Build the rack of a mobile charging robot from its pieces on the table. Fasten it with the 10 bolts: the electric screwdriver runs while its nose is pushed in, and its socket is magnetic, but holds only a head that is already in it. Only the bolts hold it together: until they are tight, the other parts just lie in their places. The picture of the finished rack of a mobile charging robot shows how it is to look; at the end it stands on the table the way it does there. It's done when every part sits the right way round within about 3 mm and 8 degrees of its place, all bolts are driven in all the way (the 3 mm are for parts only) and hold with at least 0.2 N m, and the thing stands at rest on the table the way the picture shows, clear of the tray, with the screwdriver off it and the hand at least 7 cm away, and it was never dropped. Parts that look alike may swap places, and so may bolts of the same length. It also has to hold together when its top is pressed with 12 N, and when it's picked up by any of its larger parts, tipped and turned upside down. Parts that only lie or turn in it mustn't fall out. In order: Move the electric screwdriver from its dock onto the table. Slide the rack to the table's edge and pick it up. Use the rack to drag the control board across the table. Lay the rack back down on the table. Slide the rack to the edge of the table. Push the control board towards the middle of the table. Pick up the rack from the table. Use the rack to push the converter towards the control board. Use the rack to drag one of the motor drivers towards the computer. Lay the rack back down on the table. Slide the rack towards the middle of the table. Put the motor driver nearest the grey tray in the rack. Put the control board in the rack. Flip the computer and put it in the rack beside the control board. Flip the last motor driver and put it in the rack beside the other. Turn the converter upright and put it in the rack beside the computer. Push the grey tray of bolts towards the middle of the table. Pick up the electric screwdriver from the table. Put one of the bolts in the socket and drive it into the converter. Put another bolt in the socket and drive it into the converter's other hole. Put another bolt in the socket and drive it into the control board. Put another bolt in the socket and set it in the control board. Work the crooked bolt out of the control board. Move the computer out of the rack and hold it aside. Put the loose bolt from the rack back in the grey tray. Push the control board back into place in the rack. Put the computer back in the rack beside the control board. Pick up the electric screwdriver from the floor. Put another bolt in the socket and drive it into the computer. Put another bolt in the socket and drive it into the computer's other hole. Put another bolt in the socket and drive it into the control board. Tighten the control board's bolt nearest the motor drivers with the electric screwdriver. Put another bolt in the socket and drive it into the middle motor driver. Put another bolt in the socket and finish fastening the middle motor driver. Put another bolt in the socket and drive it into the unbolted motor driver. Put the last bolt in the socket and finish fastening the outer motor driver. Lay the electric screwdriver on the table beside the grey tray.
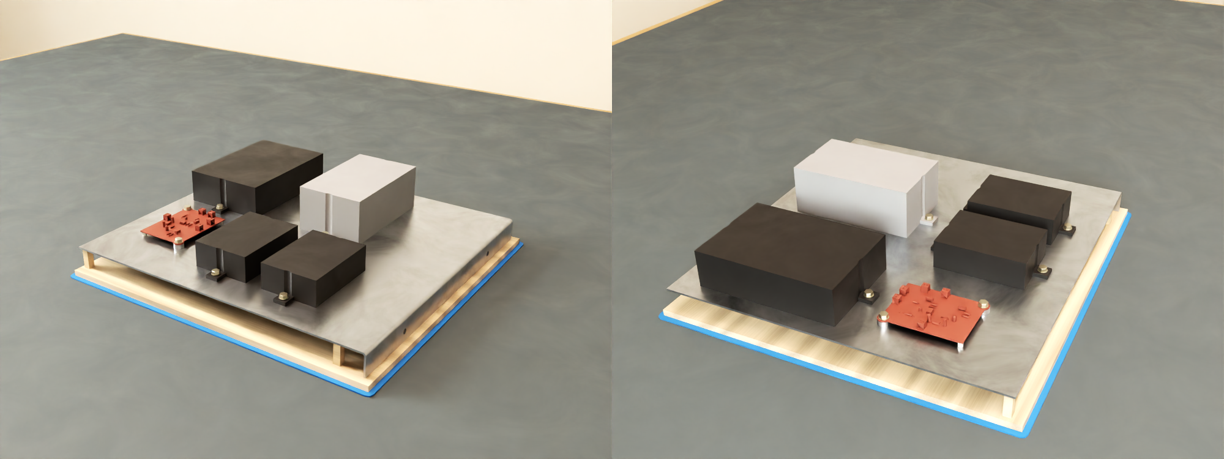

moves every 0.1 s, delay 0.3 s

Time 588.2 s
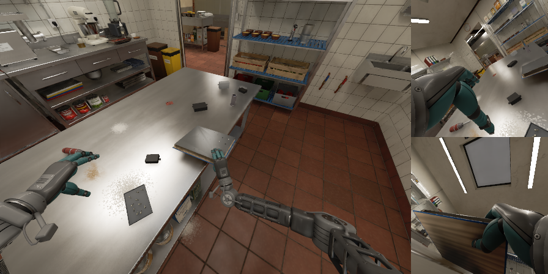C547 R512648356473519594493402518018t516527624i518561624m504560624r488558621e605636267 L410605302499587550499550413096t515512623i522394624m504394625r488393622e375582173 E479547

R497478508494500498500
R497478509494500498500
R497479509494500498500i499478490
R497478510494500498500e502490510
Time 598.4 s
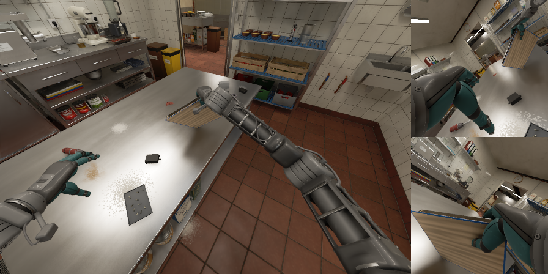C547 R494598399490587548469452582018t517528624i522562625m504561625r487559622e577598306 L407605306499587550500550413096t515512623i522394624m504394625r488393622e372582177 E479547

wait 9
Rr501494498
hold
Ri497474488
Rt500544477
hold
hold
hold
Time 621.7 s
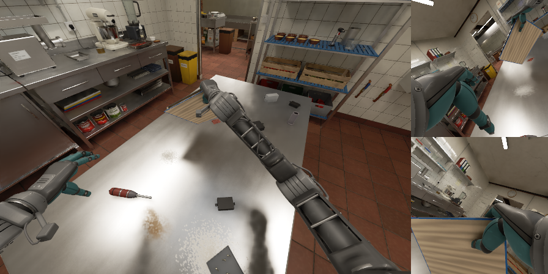C547 R498583396482574565478433571019t516526625i518561625m504559625r487557621e576611303 L408603308499587550500550413096t515512623i522394624m504394625r488393622e374580179 E479547

Rt503546478r501497499
hold
hold
hold
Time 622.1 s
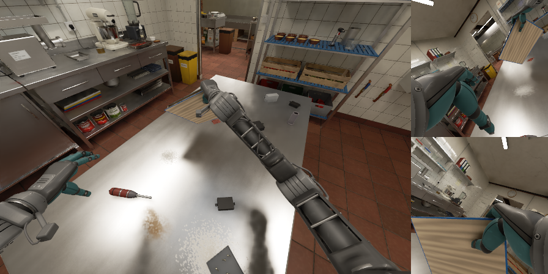C547 R498583396482574564478433571019t516526625i516561625m504559624r488556621e576611303 L408603308499587550500550413096t515512623i522394624m504394625r488393622e374580179 E479547

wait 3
Rt503546478
hold
E495496
Rt502546478i503476489 E474482
Rr500497499 E445463
E419446
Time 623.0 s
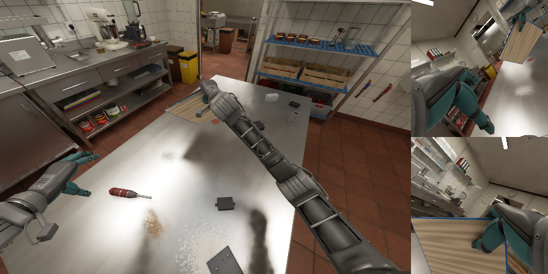C547 R498583396482574564478433571019t516526625i516561625m504559624r488557621e576611303 L408603308499587550500550413096t515512623i522394624m504394625r488393622e374580179 E479547

Ri496478489r500493497 E411441
Rt506547478i494480490r500490496 E426451
Rt508547478r501489495
Ri503478490r501492497
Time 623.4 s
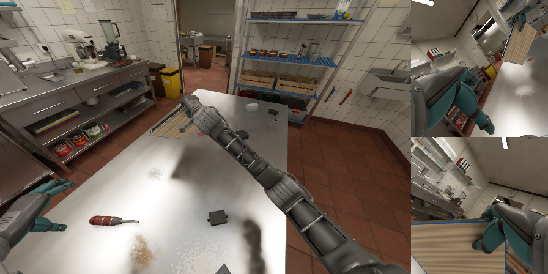C542 R478584393475574562470433568020t512525625i526558625m505560625r488562623e567612311 L400604295492587549511550414096t515512623i522394624m504394625r488393622e382581163 E469540

Ri504477489r501495498
hold
Ri494479489m500492496r501493497
Rt506547477r501491496
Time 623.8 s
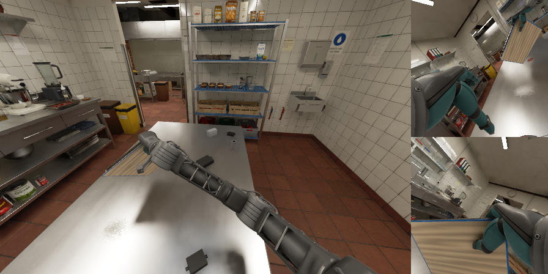C531 R433587375459574553452433557020t514525625i519561625m504560625r487558621e541615320 L384607259479587546534550420096t515512623i522394624m504394625r488393622e403584127 E455531

Rt506547477i494479490
Ri490482491
Rt509549477
Ri494480490
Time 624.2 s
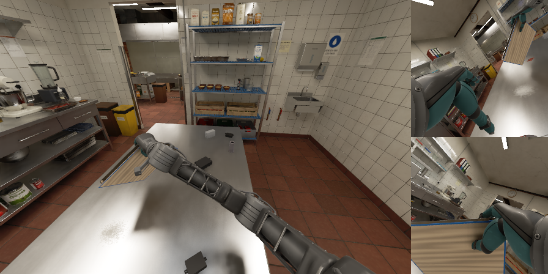C530 R431587374458574552451433556020t513524625i530556624m504560625r488562623e540615320 L384607257478587545535550421096t515512623i522394624m504394625r488393622e405584125 E454530

Rt509548477r501492497
hold
Ri495478489
Rt508549476
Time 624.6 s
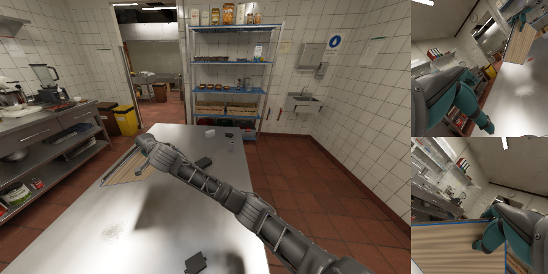C530 R431587374458574552451433556020t514524625i525558624m504560625r487561622e540615320 L384607257478587545535550421096t515512623i522394624m504394625r488393622e405584125 E454530

R504496504501501501500i497478489
R511495510501503501500i502479490m501493497r500495498
R517494516502504501500t506549475r500498499
R520493519502505501500i503476490r500499500
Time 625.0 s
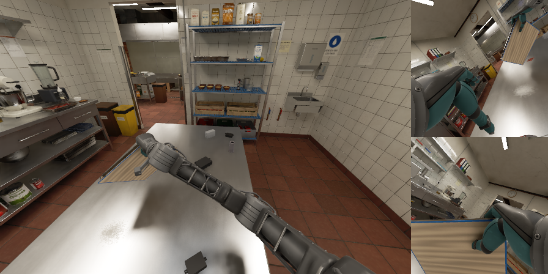C530 R430587374458574552451433556020t514524625i518560625m504559624r488558621e540615320 L384607257478587545535550421096t515512623i522394624m504394625r488393622e405584125 E454530

R521493520502505501500t503548476i501475489
R521493521502505501500i502476489
R520494520502505501500i503476489
R520495520502505500500t502547477i497475488r500497499
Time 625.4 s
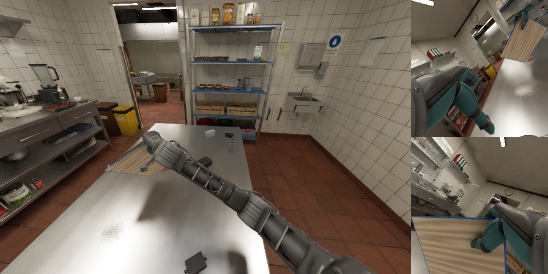C530 R437586379461574554454433558020t517525625i517561625m505559624r488556621e543615321 L384607257478587545535550421096t515512623i522394624m504394625r488393622e405584125 E454530

R521495520502505501500t504547477r501492497
R522495521502506501500t506547477r501490496e512496505
R522494520502506501500
R521493520502505501500
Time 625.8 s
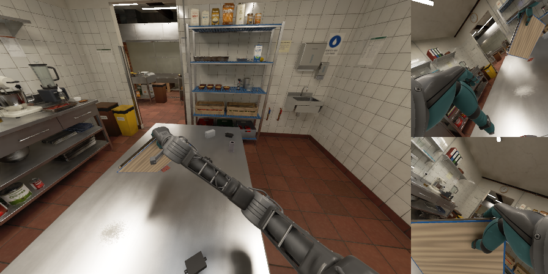C530 R445585387465574557458433561020t515525625i524560625m505561625r487561623e547614323 L384607257478587545535550421096t515512623i522394624m504394625r488393622e405584125 E454530

R521494521502505501500r501492497
R521495521502505500500
R521494521502505500500
R520493522502505501500
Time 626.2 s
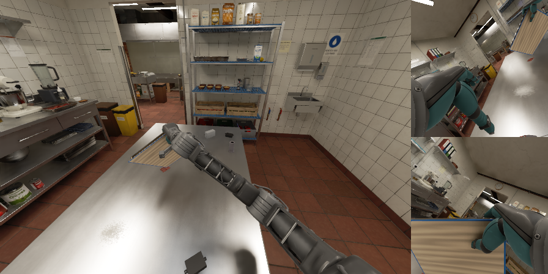C530 R454584396469574560463433564020t516525625i522560625m505560625r488559622e552613324 L384607257478587545535550421096t515512623i522394624m504394625r488393622e405584125 E454530

R519494522503506501500
R519494522503506501500
R518495523502506501500
R517495524502507501500
